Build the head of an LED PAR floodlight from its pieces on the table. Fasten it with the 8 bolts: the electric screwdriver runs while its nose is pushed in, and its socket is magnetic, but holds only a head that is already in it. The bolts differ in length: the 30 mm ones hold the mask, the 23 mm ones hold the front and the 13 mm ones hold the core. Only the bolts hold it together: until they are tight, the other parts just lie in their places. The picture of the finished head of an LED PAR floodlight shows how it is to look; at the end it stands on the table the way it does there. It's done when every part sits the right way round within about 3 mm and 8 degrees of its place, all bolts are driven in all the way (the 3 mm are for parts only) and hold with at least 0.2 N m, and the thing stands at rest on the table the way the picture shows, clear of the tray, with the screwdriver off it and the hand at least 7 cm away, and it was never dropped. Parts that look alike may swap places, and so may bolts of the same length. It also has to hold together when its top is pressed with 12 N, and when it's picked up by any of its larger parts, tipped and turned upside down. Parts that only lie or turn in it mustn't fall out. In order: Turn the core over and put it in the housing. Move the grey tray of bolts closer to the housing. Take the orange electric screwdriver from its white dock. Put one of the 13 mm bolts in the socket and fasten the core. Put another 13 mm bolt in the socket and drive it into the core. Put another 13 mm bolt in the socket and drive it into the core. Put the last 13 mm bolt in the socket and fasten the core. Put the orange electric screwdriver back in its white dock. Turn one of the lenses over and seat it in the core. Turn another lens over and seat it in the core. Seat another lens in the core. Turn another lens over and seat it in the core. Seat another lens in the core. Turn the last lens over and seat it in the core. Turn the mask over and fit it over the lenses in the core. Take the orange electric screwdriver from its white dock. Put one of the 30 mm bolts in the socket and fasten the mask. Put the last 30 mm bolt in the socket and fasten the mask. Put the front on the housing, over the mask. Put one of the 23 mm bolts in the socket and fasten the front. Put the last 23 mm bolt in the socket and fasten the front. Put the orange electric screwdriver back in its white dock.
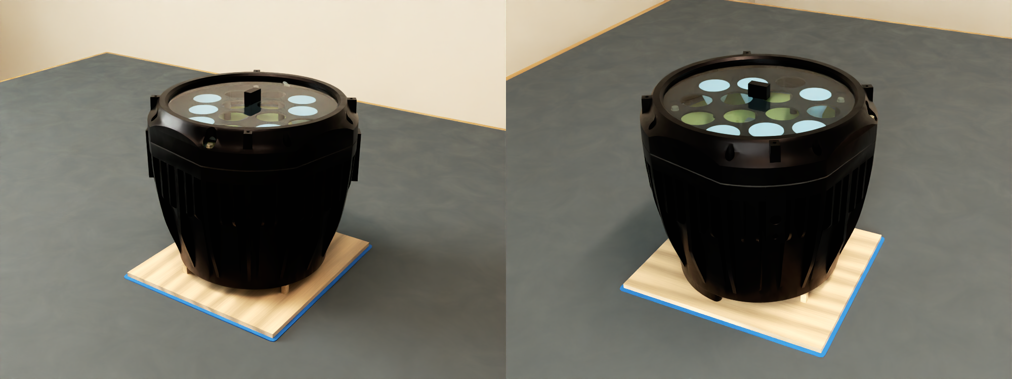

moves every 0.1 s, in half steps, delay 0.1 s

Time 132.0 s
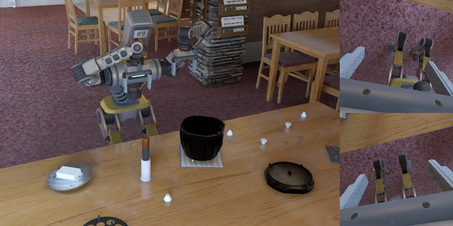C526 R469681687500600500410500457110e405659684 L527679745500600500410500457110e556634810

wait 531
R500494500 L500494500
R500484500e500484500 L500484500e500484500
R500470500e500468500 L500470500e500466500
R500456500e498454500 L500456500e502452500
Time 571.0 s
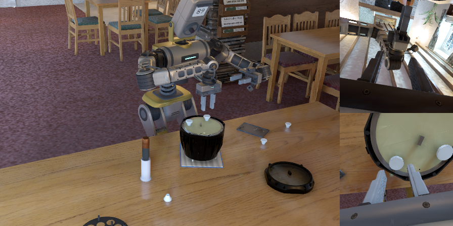C526 R552693663500600501414501449038e482652648 L586669694421500439561500421046e635692795

R491500496500502500500 L493500493500502500500 B500500484
R475500491500508500500 L481500482500508500500 B500500466
R457500488500512500500 L468500474500512500500 B500500453
R455500490500512500500 L468500474500510500500 B500500450
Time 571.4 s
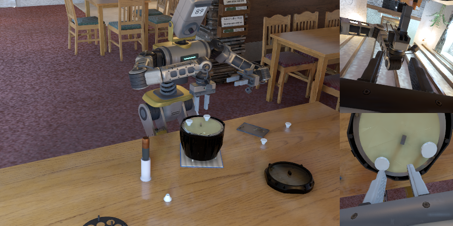C526 R541693659500600500409500458038e474652650 L578669687415500448552500415046e636692786

R474500495 L480500486500506500500 B500500457
R502500500500500500500 L502500502500500500500 B500500473
R530500504500492500500 L526500515500492500500
R546500507500488500500 L537500521500488500500
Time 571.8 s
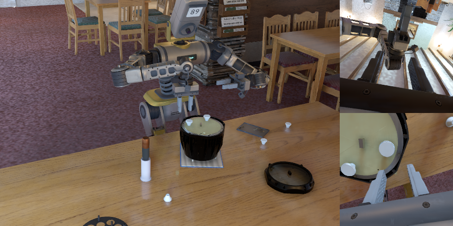C526 R527693657501600500405501470038e456652658 L568669680409500459541500409046e636693768

R542500506500490500500 L533500520500490500500
R524500502500494500500 L516500511500494500500
L506500503
hold
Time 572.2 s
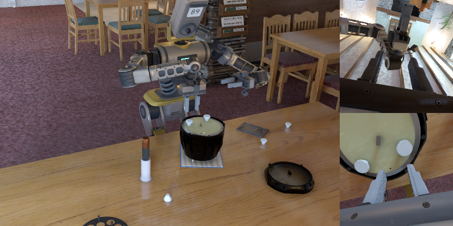C526 R533693658501600501407501464038e462652656 L572669683411500454546500411046e638692774

R500500500
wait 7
L504506501499502496500
L510514500500506490500
L521528498500510480500
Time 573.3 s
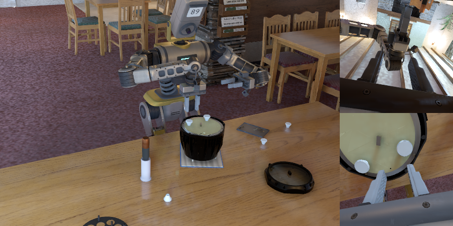C526 R533693658501600500407501465038e462652656 L573670683410503456544498410046e638692774

L529540497499514471500
L539556497497520461500
L549568497497524453500
L558576495498528447500
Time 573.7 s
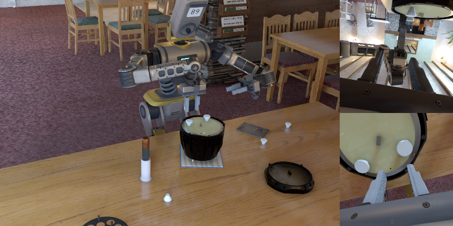C526 R533693658501600500406501465038e462652656 L582682682409527468529486405046e639688768

L560580493499528443500
L562580493497528442500
L562578493497530442504
L562578493497530442500
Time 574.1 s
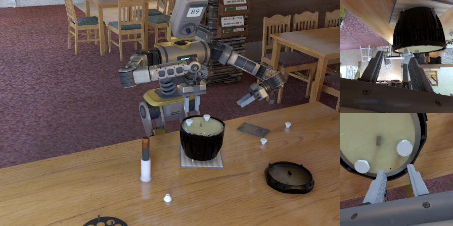C526 R533693658501600500406501465038e462652656 L595699681424563486500478403050e639682758

L564578494497528442500
L568576494496528444500
L570572495496528444500
L569570493497528442500
